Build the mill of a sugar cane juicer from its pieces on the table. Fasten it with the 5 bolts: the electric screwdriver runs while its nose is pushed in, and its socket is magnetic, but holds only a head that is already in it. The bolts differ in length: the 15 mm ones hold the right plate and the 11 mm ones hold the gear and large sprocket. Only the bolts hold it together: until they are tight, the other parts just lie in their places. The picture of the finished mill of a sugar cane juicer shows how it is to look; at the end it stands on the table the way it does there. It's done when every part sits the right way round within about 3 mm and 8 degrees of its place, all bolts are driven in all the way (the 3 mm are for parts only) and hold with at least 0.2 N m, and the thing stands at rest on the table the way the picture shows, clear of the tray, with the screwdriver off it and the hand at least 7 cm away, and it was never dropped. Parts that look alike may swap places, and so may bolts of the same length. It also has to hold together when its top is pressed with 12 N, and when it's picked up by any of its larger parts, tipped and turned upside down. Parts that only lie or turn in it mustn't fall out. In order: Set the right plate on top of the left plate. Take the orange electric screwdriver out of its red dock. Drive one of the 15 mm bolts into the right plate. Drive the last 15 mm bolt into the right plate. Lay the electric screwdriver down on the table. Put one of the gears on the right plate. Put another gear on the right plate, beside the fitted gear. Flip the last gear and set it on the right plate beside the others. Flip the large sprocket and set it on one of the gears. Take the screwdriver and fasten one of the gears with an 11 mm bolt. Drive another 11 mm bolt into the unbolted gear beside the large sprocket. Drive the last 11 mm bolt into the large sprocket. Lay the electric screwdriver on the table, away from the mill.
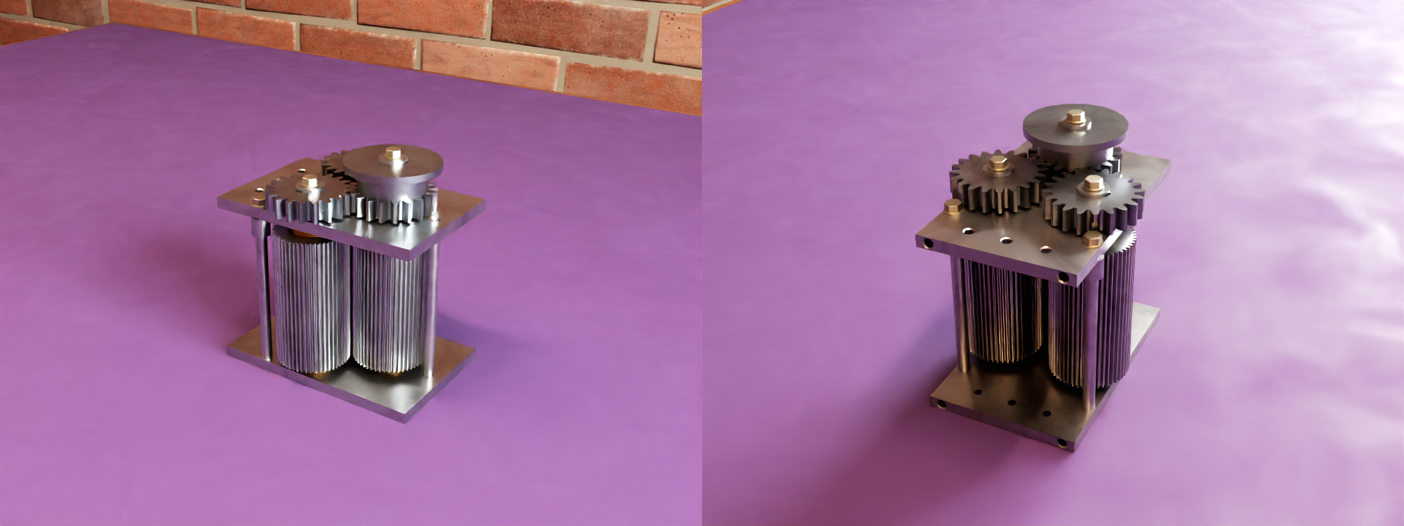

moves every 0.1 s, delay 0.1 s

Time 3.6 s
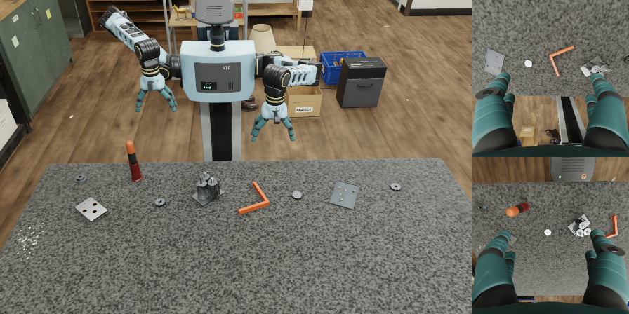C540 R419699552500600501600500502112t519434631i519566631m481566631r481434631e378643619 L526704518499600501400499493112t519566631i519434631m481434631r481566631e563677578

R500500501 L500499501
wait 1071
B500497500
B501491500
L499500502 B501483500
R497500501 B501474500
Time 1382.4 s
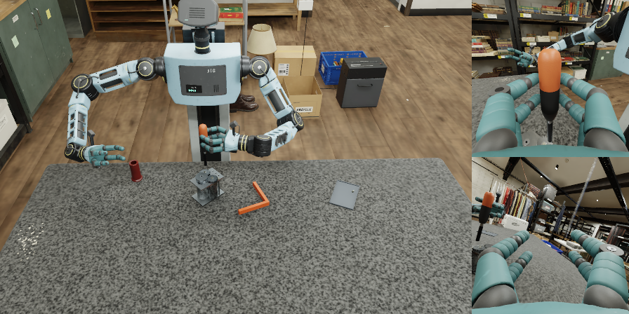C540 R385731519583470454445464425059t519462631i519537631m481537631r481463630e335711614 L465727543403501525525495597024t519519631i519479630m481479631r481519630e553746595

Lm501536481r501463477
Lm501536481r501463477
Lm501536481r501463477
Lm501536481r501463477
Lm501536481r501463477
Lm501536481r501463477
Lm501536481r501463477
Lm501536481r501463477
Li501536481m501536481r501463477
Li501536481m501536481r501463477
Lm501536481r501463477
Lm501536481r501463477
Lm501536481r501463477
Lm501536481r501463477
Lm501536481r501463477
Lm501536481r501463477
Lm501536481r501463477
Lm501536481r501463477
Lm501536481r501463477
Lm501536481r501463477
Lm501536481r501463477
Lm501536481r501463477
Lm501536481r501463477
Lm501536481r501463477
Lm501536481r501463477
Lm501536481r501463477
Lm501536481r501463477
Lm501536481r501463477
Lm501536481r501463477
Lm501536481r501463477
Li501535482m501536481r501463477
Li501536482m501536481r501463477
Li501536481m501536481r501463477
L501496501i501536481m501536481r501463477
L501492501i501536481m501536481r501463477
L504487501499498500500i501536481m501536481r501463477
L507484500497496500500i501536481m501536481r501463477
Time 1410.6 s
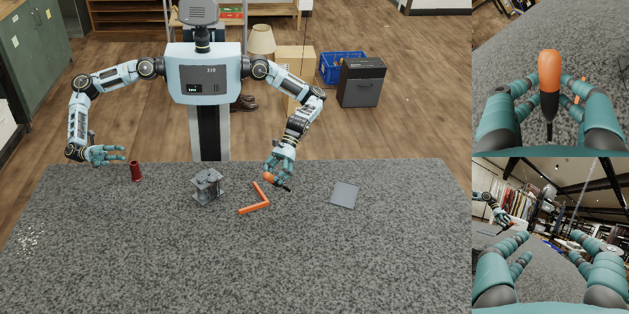C540 R385731519583470454445464425059t519462631i519537631m481537631r481463630e335711614 L524747510452560436428515568024t518519631i519479630m481479631r481519630e578729615

L444472515496515516500
L445470517496515516500e488514489
L446468519495515517500
L448467520495515517500
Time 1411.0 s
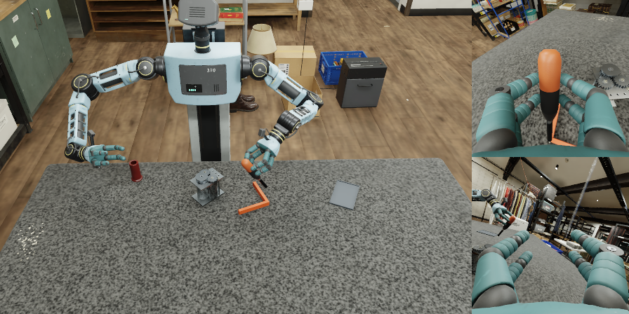C540 R385731519583470454445464425059t519462631i519537631m481537631r481463630e335711614 L506738514434549443437507578024t518519631i519479630m481479631r481519630e575733612

L448466520495514517500
L448465519496514517500
L447465519496514518500r500464479
L447467520496515518500
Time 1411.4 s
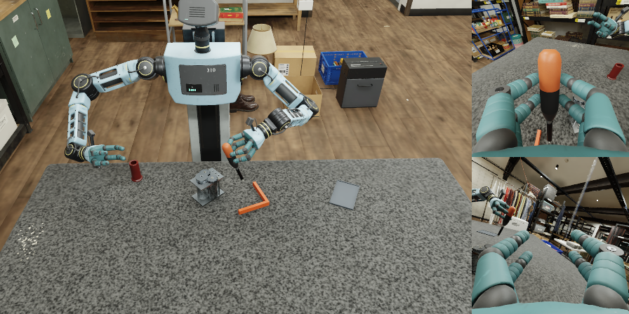C540 R385731519583470454445464425059t519462631i519537631m481537631r481463630e335711614 L488727520418532453450501587024t518519631i519479630m481479631r481519630e569738608

L448471520495515518500
L449477520496514518500t501477490
L457490517497511516500
L471507512498508511500
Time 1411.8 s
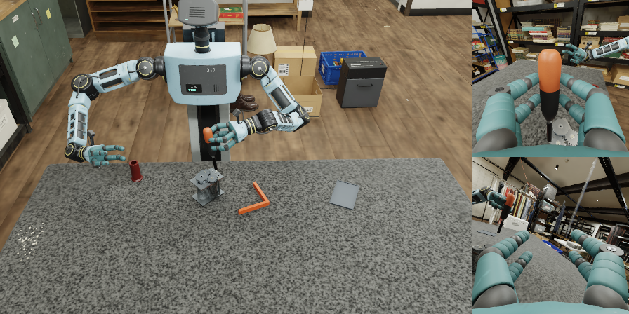C540 R385731519583470454445464425059t519462631i519537631m481537631r481463630e335711614 L469717527407512466466497594024t518519631i519479630m481479631r481519630e560745602

L485518508
L495521505499502503500
L499517503
L501513502
